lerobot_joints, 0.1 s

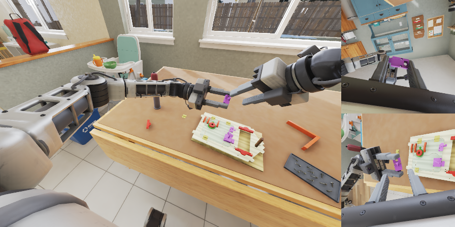R joints 107 50 -92 118 -90 55 71, 464 -76 275, 44 51 -74, 14 -85 -50, 42. L joints 80 28 -97 73 8 56 45, 494 -45 239, -16 -98 6, 89 -12 45, 40. Torso joints 349. Base. Head 20 42. Camera 119 28 469, 70 25 -67, 34 -94 0
{"right_j1.pos": 106.7, "right_j2.pos": 50.4, "right_j3.pos": -91.9, "right_j4.pos": 117.6, "right_j5.pos": -90.3, "right_j6.pos": 55.3, "right_j7.pos": 70.9, "right_grip.pos": 38, "left_j1.pos": 80.2, "left_j2.pos": 28.2, "left_j3.pos": -96.6, "left_j4.pos": 72.7, "left_j5.pos": 8.4, "left_j6.pos": 56.1, "left_j7.pos": 45.1, "left_grip.pos": 36, "t1.pos": 349.4, "forward.pos": 0.0, "left.pos": 0.0, "turn_left.pos": 0.0, "pan.pos": 19.6, "tilt.pos": 41.9}

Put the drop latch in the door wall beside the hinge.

{"right_j1.pos": 106.5, "right_j2.pos": 50.2, "right_j3.pos": -92.0, "right_j4.pos": 117.5, "right_j5.pos": -90.7, "right_j6.pos": 55.1, "right_j7.pos": 71.0, "right_grip.pos": 31, "left_j1.pos": 80.2, "left_j2.pos": 28.2, "left_j3.pos": -96.6, "left_j4.pos": 72.7, "left_j5.pos": 8.4, "left_j6.pos": 56.0, "left_j7.pos": 45.1, "left_grip.pos": 27, "t1.pos": 349.4, "forward.pos": 0.0, "left.pos": 0.0, "turn_left.pos": 0.0, "pan.pos": 19.6, "tilt.pos": 41.9}
